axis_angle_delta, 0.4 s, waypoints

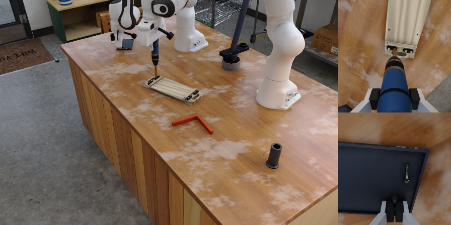R 408 -578 16, 1 -1 -100, 49 87 0, 2. L 430 -108 208, -1 4 -100, 87 49 1, 36. Camera 1173 1180 917, -43 -67 -60, -84 55 -2

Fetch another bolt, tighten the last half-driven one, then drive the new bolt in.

right position: 0.0 0.0 0.0; rotation: -0.01 -0.03 1.00 0.9; gripper: 0.0
left position: 0.0 0.1 -0.4; rotation: -0.93 0.36 0.04 0.3; gripper: 0.0
